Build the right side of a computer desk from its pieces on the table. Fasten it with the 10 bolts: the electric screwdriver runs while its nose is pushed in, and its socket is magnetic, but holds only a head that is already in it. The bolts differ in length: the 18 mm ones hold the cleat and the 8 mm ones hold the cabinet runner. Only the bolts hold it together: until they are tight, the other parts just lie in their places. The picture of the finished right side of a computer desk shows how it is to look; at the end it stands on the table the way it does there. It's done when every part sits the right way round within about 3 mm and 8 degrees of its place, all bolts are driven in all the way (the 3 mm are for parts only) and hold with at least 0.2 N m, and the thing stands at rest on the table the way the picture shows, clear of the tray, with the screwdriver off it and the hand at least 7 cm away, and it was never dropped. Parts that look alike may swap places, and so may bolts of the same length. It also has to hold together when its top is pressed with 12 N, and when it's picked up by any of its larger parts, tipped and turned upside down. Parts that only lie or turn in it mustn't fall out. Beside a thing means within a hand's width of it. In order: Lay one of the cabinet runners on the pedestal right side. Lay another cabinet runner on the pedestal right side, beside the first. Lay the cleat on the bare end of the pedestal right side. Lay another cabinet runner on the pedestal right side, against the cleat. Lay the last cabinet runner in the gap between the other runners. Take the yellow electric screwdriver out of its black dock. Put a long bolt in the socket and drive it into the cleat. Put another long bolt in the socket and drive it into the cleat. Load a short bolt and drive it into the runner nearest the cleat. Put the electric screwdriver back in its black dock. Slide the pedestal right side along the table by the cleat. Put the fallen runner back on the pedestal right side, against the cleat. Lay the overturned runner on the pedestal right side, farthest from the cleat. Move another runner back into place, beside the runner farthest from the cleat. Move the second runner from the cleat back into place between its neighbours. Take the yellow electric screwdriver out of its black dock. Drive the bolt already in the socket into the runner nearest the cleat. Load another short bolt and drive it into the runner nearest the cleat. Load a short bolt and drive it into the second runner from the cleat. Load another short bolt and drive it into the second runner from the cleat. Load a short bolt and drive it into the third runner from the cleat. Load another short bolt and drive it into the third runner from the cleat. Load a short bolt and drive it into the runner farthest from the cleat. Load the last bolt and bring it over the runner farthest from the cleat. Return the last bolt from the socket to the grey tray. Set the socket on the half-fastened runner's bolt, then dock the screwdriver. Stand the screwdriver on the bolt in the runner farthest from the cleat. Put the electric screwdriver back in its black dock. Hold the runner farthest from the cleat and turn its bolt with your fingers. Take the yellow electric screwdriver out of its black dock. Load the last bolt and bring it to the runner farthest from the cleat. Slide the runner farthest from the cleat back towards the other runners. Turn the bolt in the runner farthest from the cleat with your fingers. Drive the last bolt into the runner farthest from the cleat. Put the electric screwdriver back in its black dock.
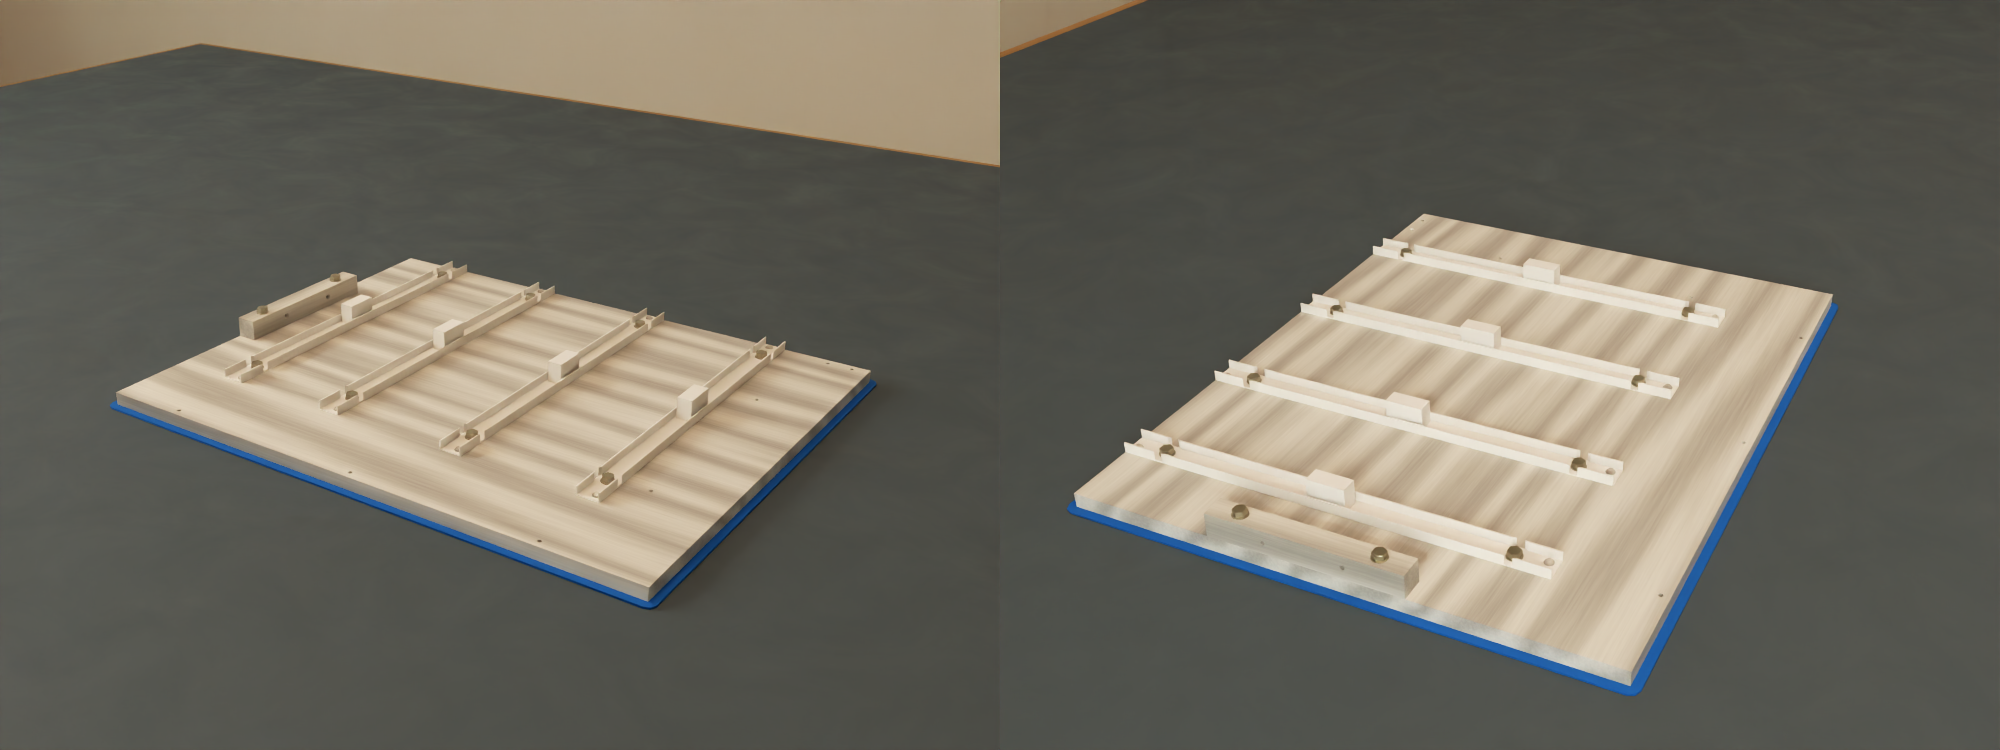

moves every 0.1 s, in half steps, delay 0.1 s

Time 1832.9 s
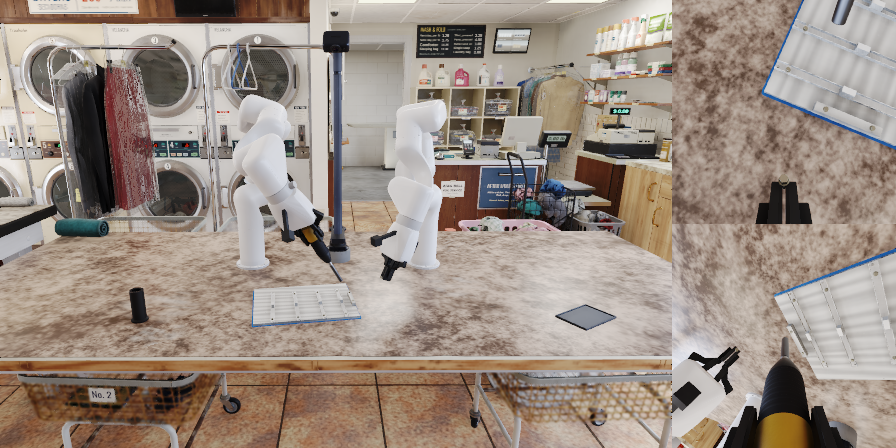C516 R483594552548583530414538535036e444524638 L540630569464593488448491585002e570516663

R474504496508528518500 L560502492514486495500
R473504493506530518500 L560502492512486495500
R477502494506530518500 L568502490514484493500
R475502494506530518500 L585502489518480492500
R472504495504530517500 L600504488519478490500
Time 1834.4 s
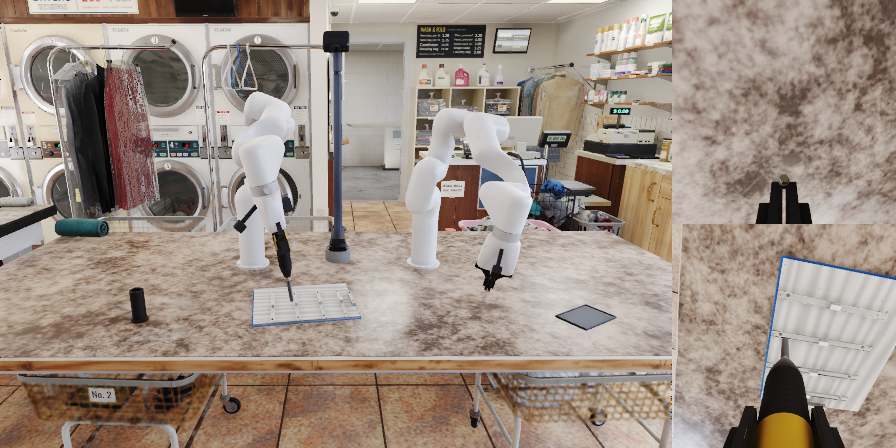C516 R461600548522597506471500596036e447522649 L615635561485598516407481531002e605521641

R476508496499532512500 L600514486509478490500
R475510494497532512500 L602514487509476490500
R477512494498528510500 L600514486509476490500
R484518498498522508500 L604514487507476489500
R490522498499512504500 L602518487507476489500e544544472
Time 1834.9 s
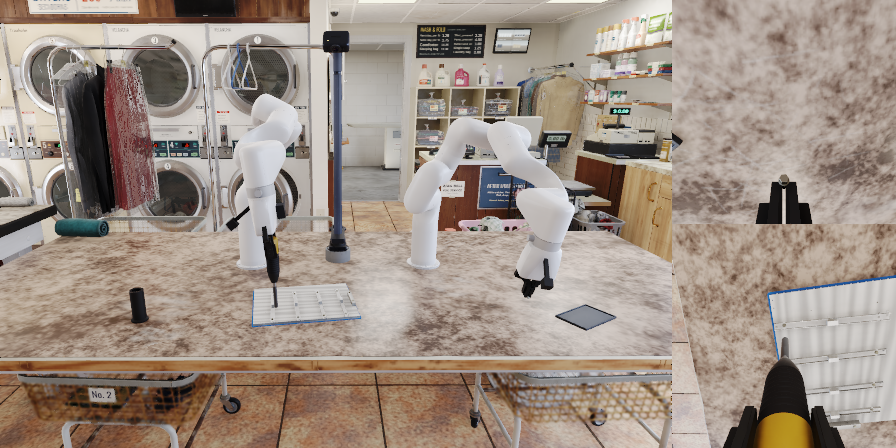C516 R455603547512599500500500600036e453524652 L643638557489597522401487507002e617530633

R498520500 L603516485507476489500
R500510500 L598520490506476491500
L594518489504478491500
L583518490504480491500
L566516492502484492500
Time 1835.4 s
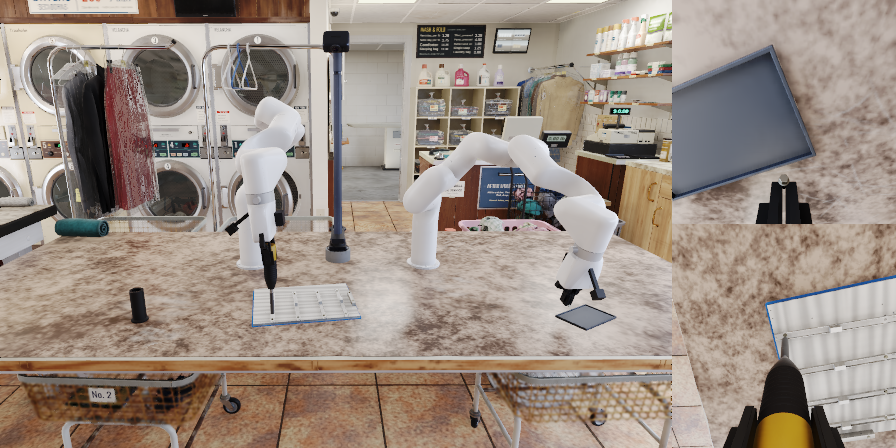C516 R454607546511599499505501600036e455525652 L670643554492596526401496483002e628543625

L545510495501490496500
L526506496500494498500
L511502497
L504500499
hold
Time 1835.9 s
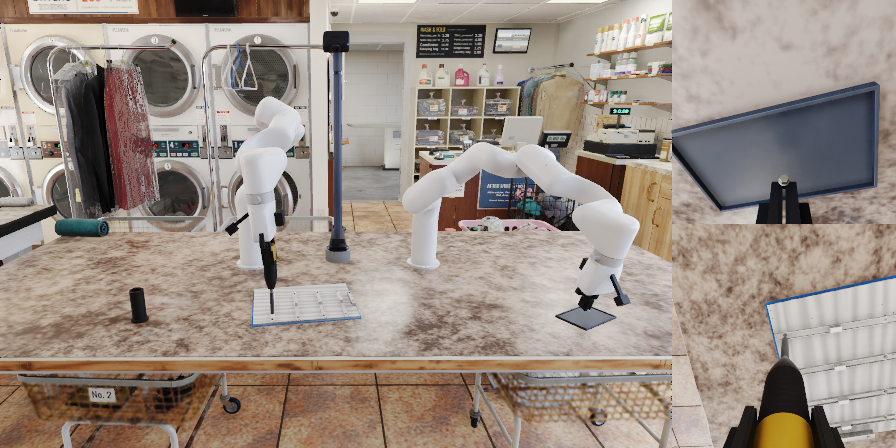C516 R454607546511599499505501600036e455525652 L682646553493596527403500474002e631551621

hold
hold
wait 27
L500504500
L500510500
L502518500
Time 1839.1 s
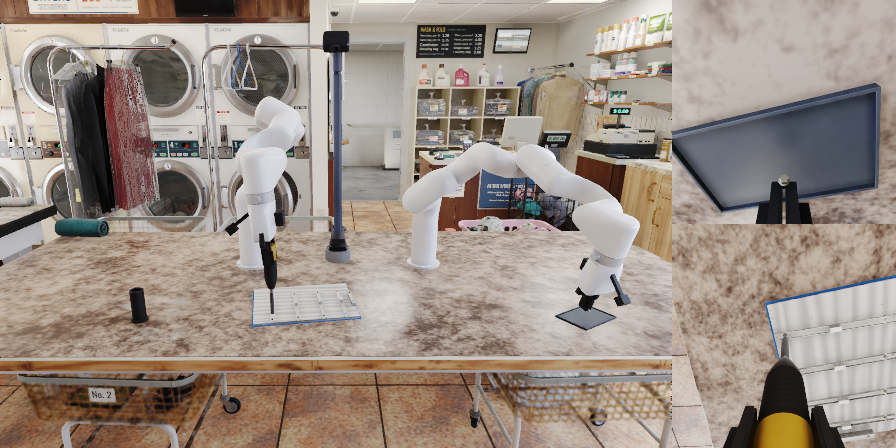C516 R454607546511599499505501600036e455525652 L682646553493596527403500474002e631551621

L502518500
L500514500
L500508498
L500508500
L500506500
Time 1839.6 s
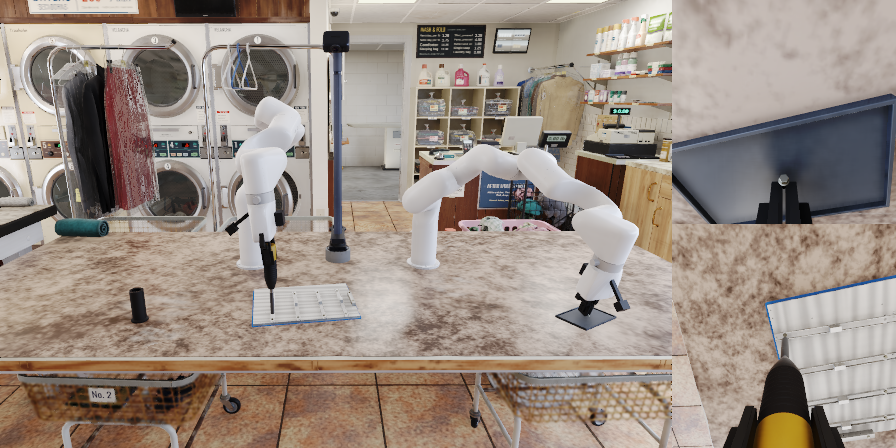C516 R454607546511599499505501600036e455525652 L682651553493596527403500474002e632553620

L500504500
L500504500
hold
hold
L500500500500500498514
L500500500500500498505
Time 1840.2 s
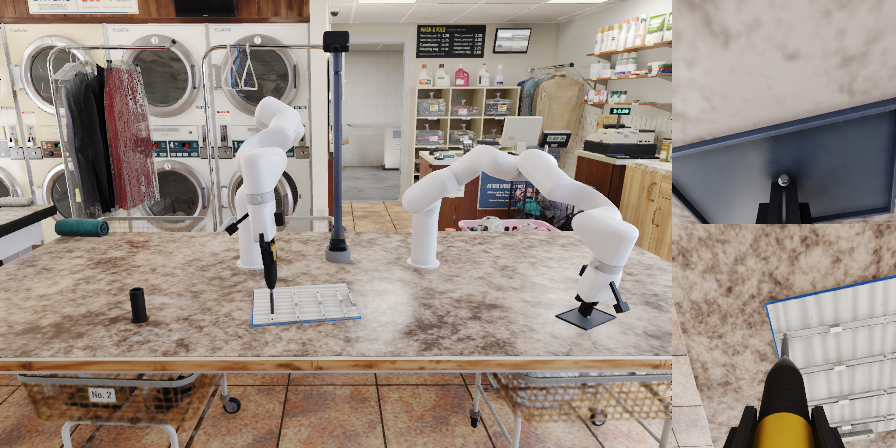C516 R454607546511599499505501600036e455525652 L682651553493596527403500474002e632553620

hold
L500500500
hold
hold
hold
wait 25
